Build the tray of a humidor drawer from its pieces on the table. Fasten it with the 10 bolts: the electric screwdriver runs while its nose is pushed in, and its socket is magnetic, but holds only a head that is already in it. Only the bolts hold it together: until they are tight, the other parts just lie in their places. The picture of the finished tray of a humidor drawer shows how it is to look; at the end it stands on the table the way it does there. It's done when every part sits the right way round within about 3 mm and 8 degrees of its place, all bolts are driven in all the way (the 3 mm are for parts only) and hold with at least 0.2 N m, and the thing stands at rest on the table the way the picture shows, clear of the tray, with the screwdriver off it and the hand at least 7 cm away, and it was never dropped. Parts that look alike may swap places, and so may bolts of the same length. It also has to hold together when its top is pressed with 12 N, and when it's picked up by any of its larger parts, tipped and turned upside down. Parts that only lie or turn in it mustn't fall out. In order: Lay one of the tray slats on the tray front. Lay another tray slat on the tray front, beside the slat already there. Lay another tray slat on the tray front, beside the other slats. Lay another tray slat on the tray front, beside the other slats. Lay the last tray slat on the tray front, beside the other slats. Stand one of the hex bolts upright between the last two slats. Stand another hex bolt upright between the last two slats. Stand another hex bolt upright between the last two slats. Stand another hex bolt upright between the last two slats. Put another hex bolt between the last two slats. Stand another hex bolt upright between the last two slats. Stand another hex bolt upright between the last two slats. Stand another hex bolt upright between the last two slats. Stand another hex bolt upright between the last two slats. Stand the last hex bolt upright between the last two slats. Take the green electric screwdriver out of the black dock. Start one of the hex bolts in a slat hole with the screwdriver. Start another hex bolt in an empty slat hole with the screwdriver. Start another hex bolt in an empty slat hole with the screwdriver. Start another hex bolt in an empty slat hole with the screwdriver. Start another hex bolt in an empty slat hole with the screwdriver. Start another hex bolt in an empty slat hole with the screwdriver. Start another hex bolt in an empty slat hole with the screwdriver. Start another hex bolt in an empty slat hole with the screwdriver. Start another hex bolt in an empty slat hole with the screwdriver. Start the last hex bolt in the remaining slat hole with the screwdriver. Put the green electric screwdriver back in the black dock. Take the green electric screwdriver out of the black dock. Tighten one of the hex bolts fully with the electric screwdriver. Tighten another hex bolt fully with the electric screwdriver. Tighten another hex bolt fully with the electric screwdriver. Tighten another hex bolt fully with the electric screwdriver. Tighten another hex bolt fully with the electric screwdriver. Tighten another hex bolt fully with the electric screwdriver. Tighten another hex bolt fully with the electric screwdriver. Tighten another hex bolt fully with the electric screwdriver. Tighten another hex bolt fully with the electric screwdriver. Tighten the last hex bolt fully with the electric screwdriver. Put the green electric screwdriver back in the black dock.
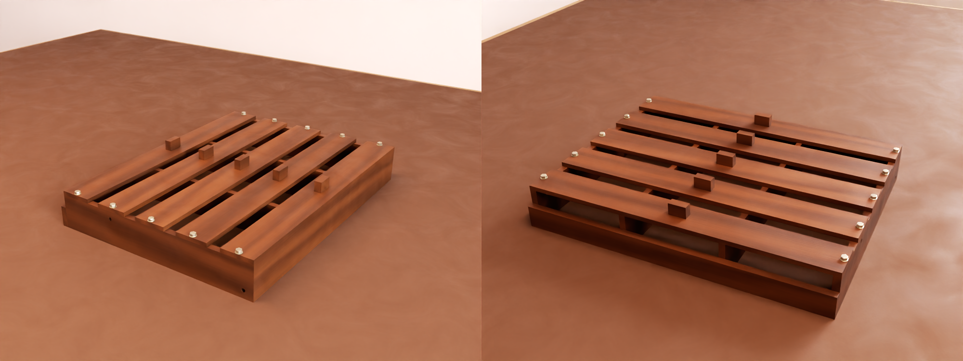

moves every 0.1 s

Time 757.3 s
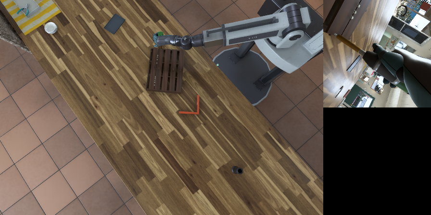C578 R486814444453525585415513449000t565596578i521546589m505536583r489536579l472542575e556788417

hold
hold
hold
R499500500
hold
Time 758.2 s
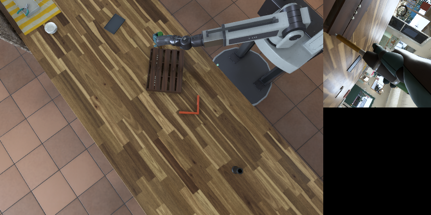C578 R486815444453525585415513449000t565596578i521546589m505536583r489536579l472542575e556789417

R500502500
R500501499m500498493
hold
hold
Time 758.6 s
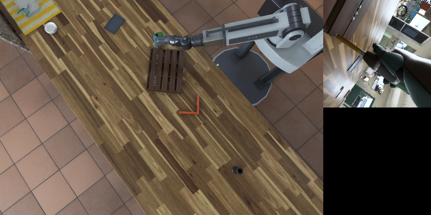C578 R486816444453525585415513449000t565596578i521546589m505536583r489536579l472542575e556789417

hold
Ri500497494r499499494
hold
hold
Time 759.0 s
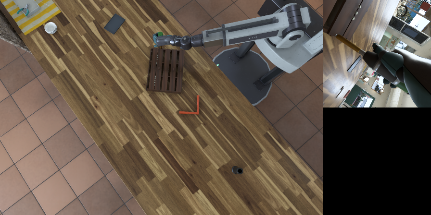C578 R486816444453525585415513449000t565596578i521546588m505536583r489535579l472542575e556789417

Rm500499493l500499498
hold
hold
hold
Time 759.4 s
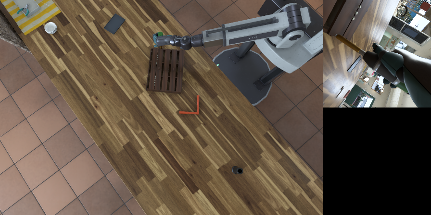C578 R486816444453525585415513449000t565596578i521546588m505536583r489535578l472542575e556789417

hold
hold
hold
hold
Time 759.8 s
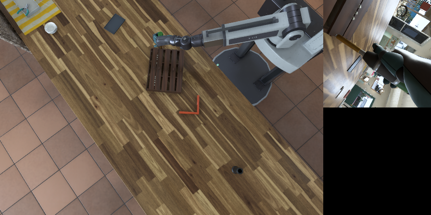C578 R486816444453525585415513449000t565596578i521546588m505536583r489535578l472542575e556789417

hold
hold
hold
hold
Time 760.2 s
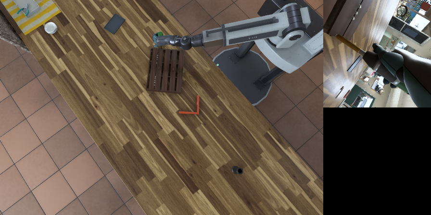C578 R486816444453525585415513449000t565596578i521546588m505536583r489535578l472542575e556789417

hold
hold
hold
hold
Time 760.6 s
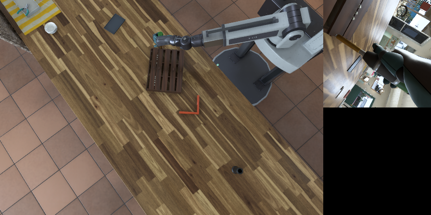C578 R486816444453525585415513449000t565596578i521546588m505536583r489535578l472542575e556789417

R499501500
R498503500
R498504501
R498505501
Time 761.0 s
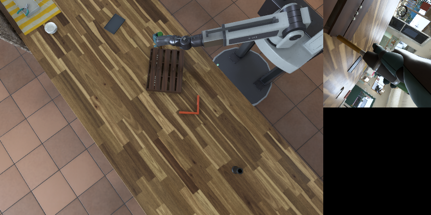C578 R486816444453526585415513449000t564597578i521545588m505536583r489535578l472542575e555789418

R498505501
hold
R498503501
hold
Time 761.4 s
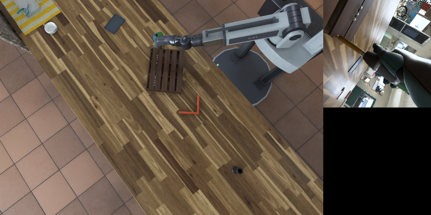C578 R485817444453527584415513449000t564597578i521545588m505536583r489535578l472542575e555789418

hold
hold
hold
hold
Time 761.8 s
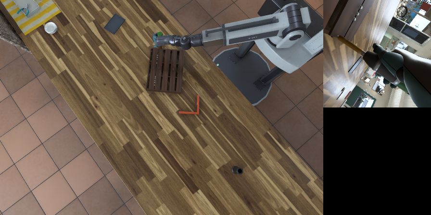C578 R485817444453527584415513449000t564597578i521545588m505536583r489535578l472542575e555789418

hold
hold
hold
hold
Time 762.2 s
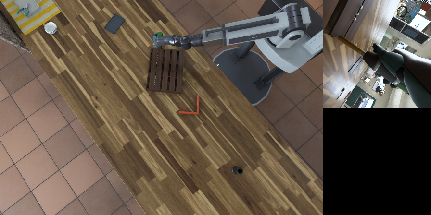C578 R485817444453527584415513449000t564597578i521545588m505536583r489535578l472542575e555789418

hold
hold
hold
R500500500
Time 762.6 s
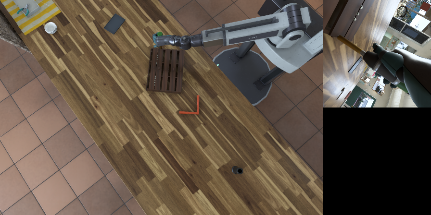C578 R485817444453527584415513449000t564597578i521545588m505536583r489535578l472542575e555789418

R500499499
R500499499
R499499499
hold
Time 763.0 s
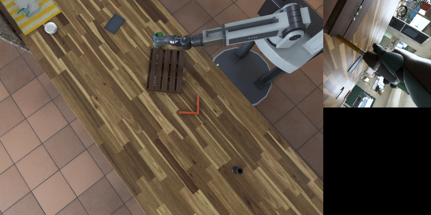C578 R486816444453526585415513449000t565597578i521545588m505536583r489535578l472542574e555789418

hold
hold
hold
hold
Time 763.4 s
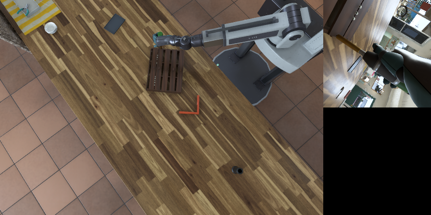C578 R486816444454526585415513449000t565597578i521545588m505536583r489535578l472542574e555789417

hold
hold
hold
hold
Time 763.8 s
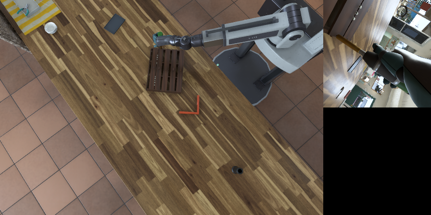C578 R486816444454526585415513449000t565597578i521545588m505536583r489535578l472542574e555789417

hold
hold
hold
hold
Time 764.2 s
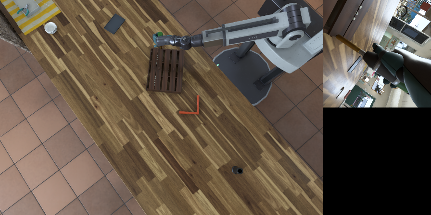C578 R486816444454526585415513449000t565597578i521545588m505536583r489535578l472542574e555789417

hold
hold
hold
hold
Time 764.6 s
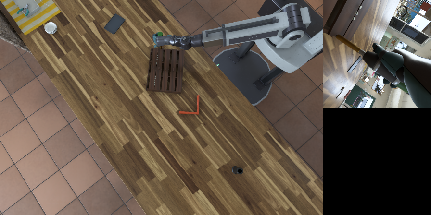C578 R486816444454526585415513449000t565597578i521545588m505536583r489535578l472542574e555789417

hold
hold
hold
hold
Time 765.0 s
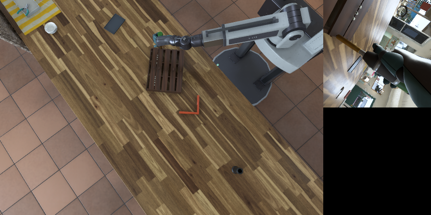C578 R486816444454526585415513449000t565597578i521545588m505536583r489535578l472542574e555789417

hold
hold
hold
hold
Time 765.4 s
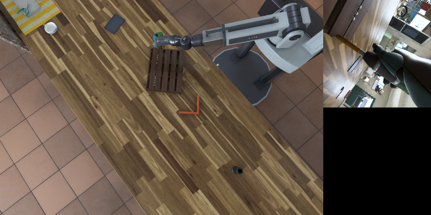C578 R486816444454526585415513449000t565597578i521545588m505536583r489535578l472542574e555789417

hold
R499500498502500499500
R497499496504500498500
R495499493507500496500
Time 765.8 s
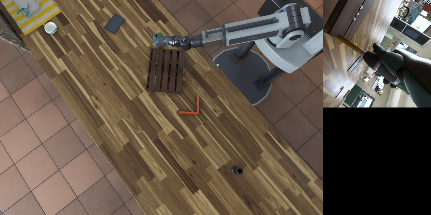C578 R485816443454524586415516450000t564597578i521545588m505536583r489535578l472542574e555789416

R493499490510500494500
R492500488512500493500
R491500486513500492500
R491501486513500492500
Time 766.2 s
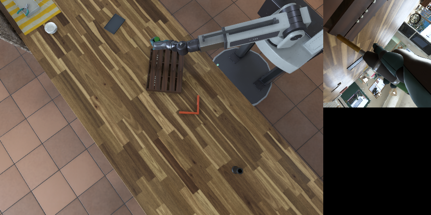C578 R482815438456514589418534454000t564597578i521545588m505536583r489535578l472542574e550789410

R491502486513500492500
R492503488512500493500
R493503490510500494500
R495501493507500496500
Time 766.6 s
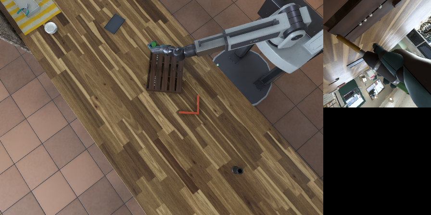C578 R479816433457504590422548461000t564597578i521545588m505536583r489535578l472542574e545791403

R497498496504500498500
R499496499500500500500
R500495502498499502500
R502496504496499503500
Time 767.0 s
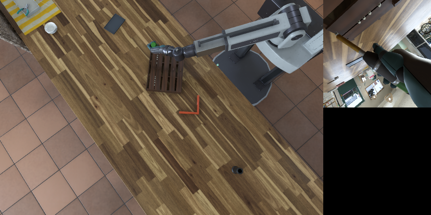C578 R479815433456503590422548460000t564597578i521545588m505536583r489535578l472542574e544790402

R503497505494500503500
R504497506492500504500
R506497509489500506500
R507496512487500508500
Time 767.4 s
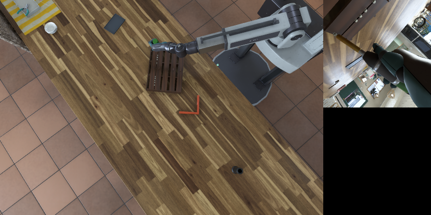C578 R481814437456512589418536455000t564597578i521545588m505536583r489535578l472542574e547788406

R507495514486500509500
R507496514486500508500
R506497512488500507500
R505498509491500505500
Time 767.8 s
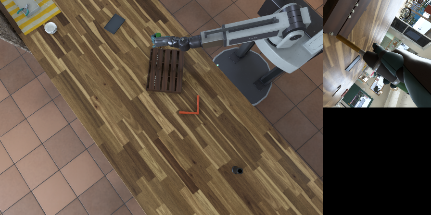C578 R484813442454523586415517450000t564597578i521545588m505536583r489535578l472542574e553787414

R503499506494500503500
R502499503497500502500
hold
hold
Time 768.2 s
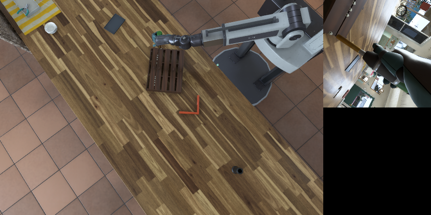C578 R484813443453525585415513449000t564597578i521545588m505536583r489535578l472542574e555787417

hold
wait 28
R499498495
R497496489499499500500
R496494479499498500500
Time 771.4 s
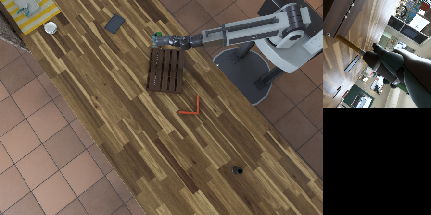C578 R484812441453525585415513449000t565597578i521545588m505536583r489535578l472542574e554786415

R497493471499497499500
R495493461500496499500
R493492455500496500500
R491493450499495500500
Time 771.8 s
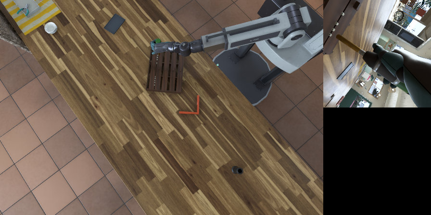C578 R482809426449525582418513445000t565597578i521545588m505536583r489535578l472542574e553784404

R491495449499495500500
R490497448500495500500
R490498450500494500500
R490500450499494499500
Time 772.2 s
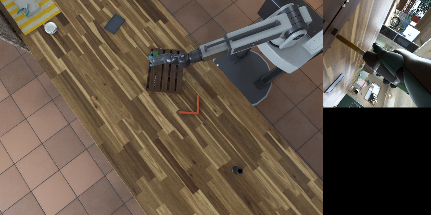C578 R477807404443525578422513439000t565597578i521545588m505536583r489535578l472542574e550783389

R490501451499495499500
R491504456499495500500
R493508464499496500500
R496510477500497500500
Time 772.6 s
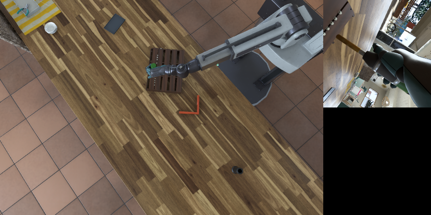C578 R474809385438525574426512434000t565597578i521545588m505536583r489535578l472542574e547784376

R498511490
R500509498
hold
hold
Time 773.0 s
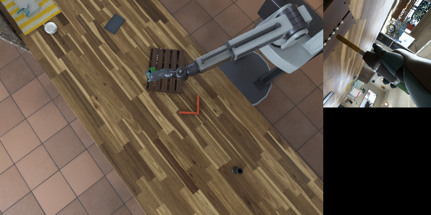C578 R473813382437525573427513433000t565597578i521545588m505536583r489535578l472542574e547788374

hold
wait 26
R500500500
R500503501499502499500
R500505501499503499500
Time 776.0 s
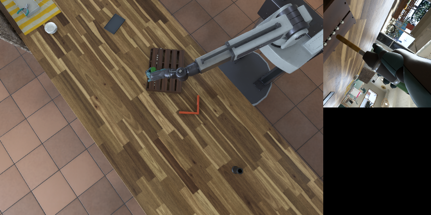C578 R474814383438525574426513434000t565597578i521545588m505536583r489535578l472542574e547788374

R500505500500503500500
R500504500500503500500
R500503500
R500503500
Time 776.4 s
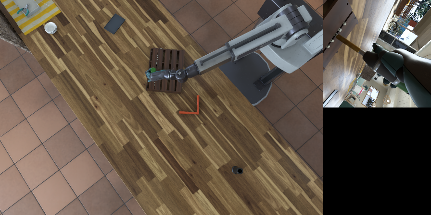C578 R474816383440525576424513436000t565597578i521545588m505536583r489535578l472542574e546790372

R500503500
hold
hold
hold
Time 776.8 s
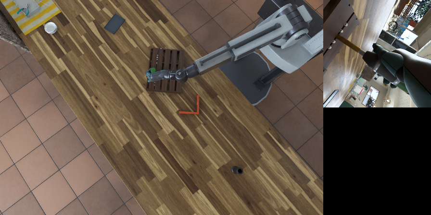C578 R474816383440525576424513436000t565597578i521545588m505536583r489535578l472542574e546790372

hold
hold
hold
hold
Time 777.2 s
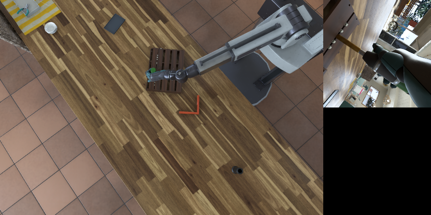C578 R474816383440525576424513436000t565597578i521545588m505536583r489535578l472542574e546790372

hold
hold
hold
hold
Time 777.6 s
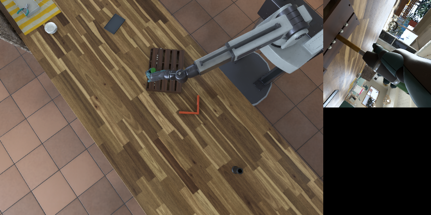C578 R474816383440525576424513436000t565597578i521545588m505536583r489535578l472542574e546790372

hold
hold
hold
hold
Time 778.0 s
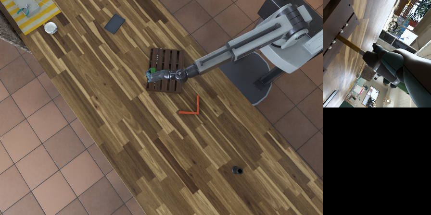C578 R474816383440525576424513436000t565597578i521545588m505536583r489535578l472542574e546790372

hold
hold
hold
hold
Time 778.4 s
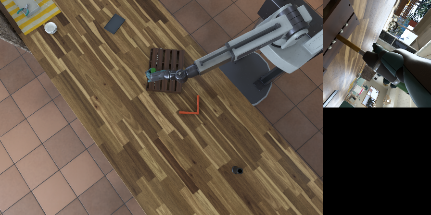C578 R474816383440525576424513436000t565597578i521545588m505536583r489535578l472542574e546790372

hold
R500500500
hold
hold
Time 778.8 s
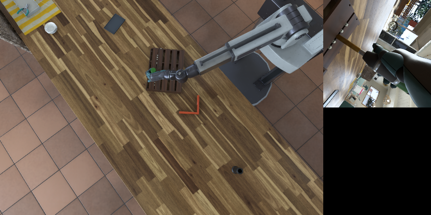C578 R474817383440525576424513436000t565597578i521545588m505536583r489535578l472542574e546791372

hold
R500499499
R500496499
R501492499
R501490500
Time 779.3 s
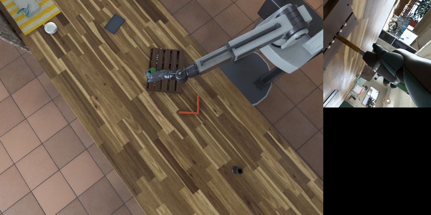C578 R474815383440525576424513436000t565597578i521545588m505536583r489535578l472542574e546789372

R500491500
hold
hold
R500499500
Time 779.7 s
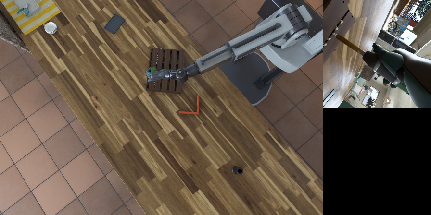C578 R474813383440525576424513436000t565597578i521545588m505536583r489535578l472542574e546787372

hold
hold
hold
hold
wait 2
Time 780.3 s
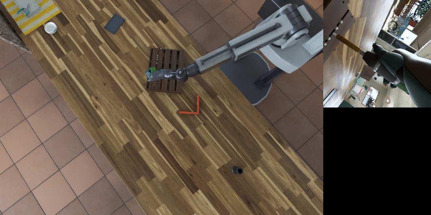C578 R474813383440525576424513436000t565597578i521545588m505536583r489535578l472542574e546787372

hold
hold
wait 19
R500499499
R501496496
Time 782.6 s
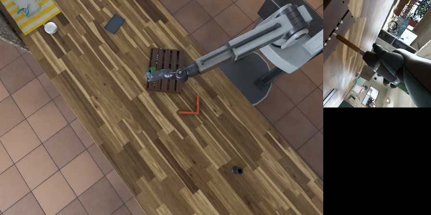C578 R474813383440525576424513436000t565597578i521545588m505536583r489535578l472542574e546787372

R502493491
R504492481
R506492471
R506495468500499500500
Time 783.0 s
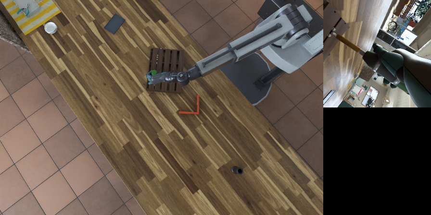C578 R476810375440525576424513436000t565597578i521545588m505536583r489535578l472542574e548785366

R505499470
R503505481
R501509492
R500507499
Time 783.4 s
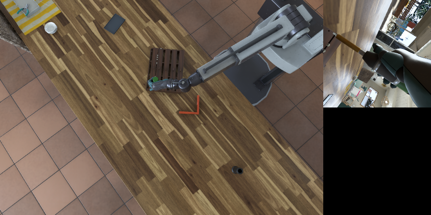C578 R477812367440525576424513436000t565597578i521545588m505536583r489535578l472542574e549787358

hold
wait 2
R499500500
hold
hold
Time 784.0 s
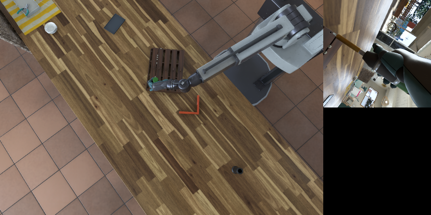C578 R477812367440525576424513436000t565597578i521545588m505536583r489535578l472542574e549787358

hold
hold
hold
hold
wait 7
